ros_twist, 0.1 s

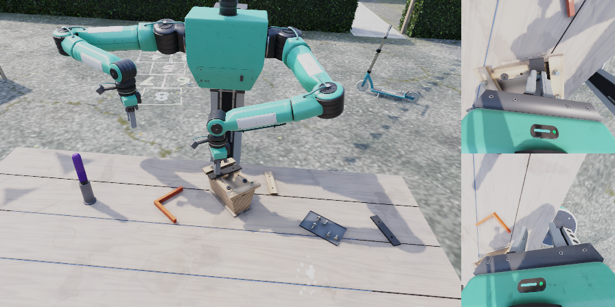R 361 -344 1013, 0 1 -100, -87 -50 0, 46. L 483 5 898, 0 0 -100, -95 -32 0, 9. Base. Camera 1412 95 1659, -81 -4 -59, -7 100 4

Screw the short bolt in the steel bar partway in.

right_twist: {linear: {x: 0.000, y: 0.000, z: 0.000}, angular: {x: 0.00, y: 0.00, z: 0.00}}
right_gripper: {position: 0.046}
left_twist: {linear: {x: 0.000, y: 0.000, z: 0.000}, angular: {x: 0.00, y: 0.00, z: 0.00}}
left_gripper: {position: 0.022}
cmd_vel: {linear: {x: 0.000, y: 0.000}, angular: {z: 0.00}}
